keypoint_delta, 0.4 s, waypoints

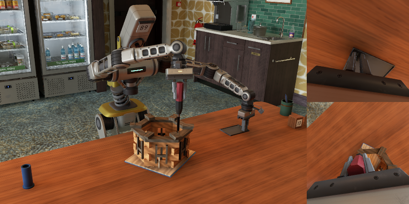R 120 462 1348, 4 95 -30, -99 0 -13, 30. L 553 812 1785, 0 100 0, -75 0 -66, 12. Base. Camera 827, 0 34 94, 100 -1 0

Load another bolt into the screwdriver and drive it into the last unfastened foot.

R500503500471500496529500504 L500502500509500508491500492
